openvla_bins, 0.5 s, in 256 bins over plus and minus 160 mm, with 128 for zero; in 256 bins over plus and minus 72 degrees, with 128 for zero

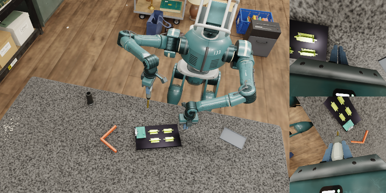R 24 -37 1314, -3 61 79, -38 72 -58, 27. L 256 192 1511, -3 61 79, 100 -2 5, 5. Base. Camera 1359, 3 -62 -79

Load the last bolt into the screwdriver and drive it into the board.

128 128 128 128 128 128 0 122 131 126 125 186 203 18 128 128 128
